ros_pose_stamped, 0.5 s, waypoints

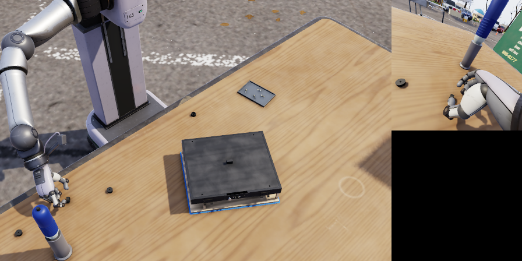R 526 -550 790, 26 38 -89, 77 -63 -4, 19, tips 14 18 90, 14 61 91, 5 37 62, -8 34 55. Base. Camera 1203 -682 1788, -47 43 -77, 66 75 1
pose: {position: {x: 0.5256, y: -0.5502, z: 0.7902}, orientation: {x: -0.880, y: -0.411, z: -0.205, w: 0.120}}
gripper: {position: 0.0188}
thumb: {thumb_x: 0.0137, thumb_y: 0.0175, thumb_z: 0.0904}
index: {index_x: 0.0137, index_y: 0.0612, index_z: 0.0914}
middle: {middle_x: 0.0054, middle_y: 0.0366, middle_z: 0.0619}
ring: {ring_x: -0.0081, ring_y: 0.0335, ring_z: 0.0553}
base: {forward: 0.0000, left: 0.0000, turn_left: 0.000}

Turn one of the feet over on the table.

pose: {position: {x: 0.5225, y: -0.5518, z: 0.8046}, orientation: {x: -0.909, y: -0.417, z: 0.004, w: 0.010}}
gripper: {position: 0.0194}
thumb: {thumb_x: 0.0138, thumb_y: 0.0166, thumb_z: 0.0905}
index: {index_x: 0.0134, index_y: 0.0611, index_z: 0.0915}
middle: {middle_x: 0.0055, middle_y: 0.0366, middle_z: 0.0620}
ring: {ring_x: -0.0081, ring_y: 0.0335, ring_z: 0.0554}
